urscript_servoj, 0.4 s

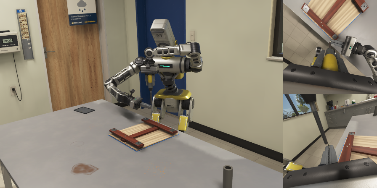R joints 51 44 -68 96 -43 43 -81, 437 -14 877, -1 97 -23, 100 0 -1, 2. L joints 122 11 -104 83 -58 88 68, 430 -1 1038, 0 0 -100, 0 -100 0, 34. Torso joints 341. Base. Camera 2179 682 1529, -88 -38 -29, -38 92 -5
servoj([0.8857, 0.7638, -1.1882, 1.6682, -0.7549, 0.7576, -1.4126]) # right
rq_move(251) # right
servoj([2.1291, 0.1902, -1.8064, 1.4483, -1.0198, 1.5365, 1.1813]) # left
rq_move(176) # left
set_torso([0.341])
set_base([0.000, 0.000, 0.0000])

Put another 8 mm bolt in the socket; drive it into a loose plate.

servoj([0.8854, 0.7612, -1.1876, 1.6713, -0.7594, 0.7487, -1.4152]) # right
rq_move(255) # right
servoj([2.1303, 0.1904, -1.8055, 1.4485, -1.0193, 1.5376, 1.1816]) # left
rq_move(255) # left
set_base([0.000, 0.000, -0.0001])
